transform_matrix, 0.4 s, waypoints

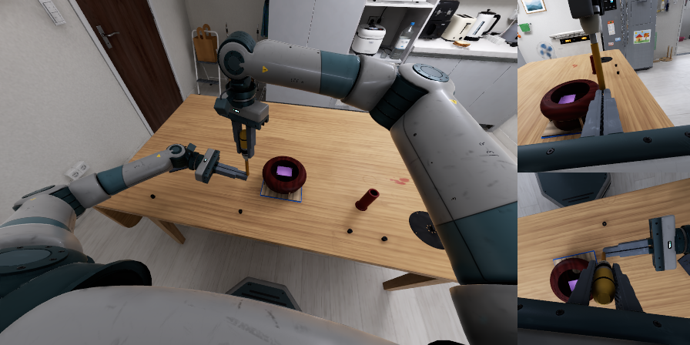R 508 138 1043, -2 0 -100, 35 94 -1, 29. L 508 150 910, 0 -98 -21, -100 0 0, 2. Base. Camera 130 18 1426, 61 12 -78, 20 -98 0
right matrix: -0.938 0.346 -0.015 0.508 0.346 0.938 0.000 0.138 0.014 -0.005 -1.000 1.043; gripper: 0.029
left matrix: 0.002 -1.000 0.001 0.508 -0.213 -0.001 -0.977 0.150 0.977 0.001 -0.213 0.910; gripper: 0.002
base: 0.000 0.000 0.000

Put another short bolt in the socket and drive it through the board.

right matrix: -0.938 0.346 0.005 0.508 0.346 0.938 0.005 0.138 -0.003 0.006 -1.000 1.042; gripper: 0.019
left matrix: 0.001 -1.000 0.001 0.508 -0.208 -0.001 -0.978 0.150 0.978 0.001 -0.208 0.911; gripper: 0.017
